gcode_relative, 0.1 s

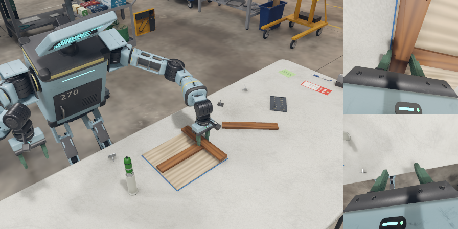R 470 -341 283, 0 1 -100, 0 -100 -1, 70. L 600 401 34, 1 0 -100, -2 -100 0, 46. Base. Camera 1487 -430 1122, -65 47 -60, 61 79 -4

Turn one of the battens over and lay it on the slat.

T2 G91 G1 X-0.4 Y0.1 Z0.8 A0.0 B0.0 C0.0 S36.4
